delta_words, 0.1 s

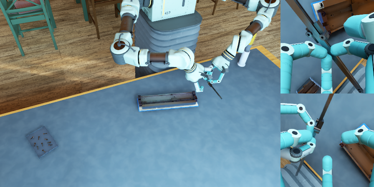R 311 849 865, 55 81 21, -79 58 -21, 50, tips 0 -34 136, 28 16 133, -28 16 133. L 343 879 910, -53 82 -21, -76 -57 -31, 5, tips 0 14 131, 7 -5 129, -7 -5 129. Base. Camera 986, 0 73 68, 100 0 0

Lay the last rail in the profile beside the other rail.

R right 9 away 3 tipnear 1 ccw 2 tipright 2 close 4t500502497i498499499m502499499 L left 9 up 2 near 1 tipnear 2 cw 1 tipleft 1 close 5t500490495i495511490m500510496 B500500500
